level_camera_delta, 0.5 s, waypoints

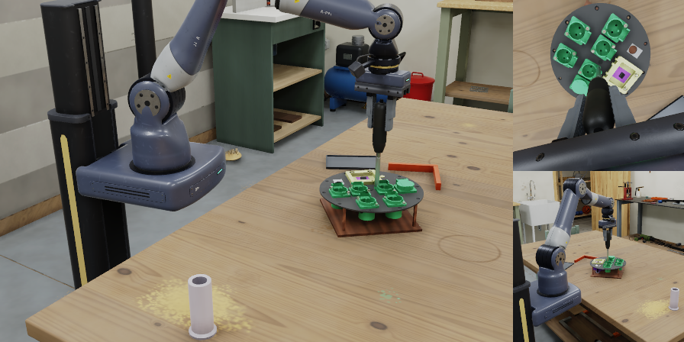R 267 429 1326, 0 100 0, -82 0 57, 31. Base. Camera 652, -1 38 93, 100 2 0

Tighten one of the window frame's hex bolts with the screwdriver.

R500476512500501500469 B500500500
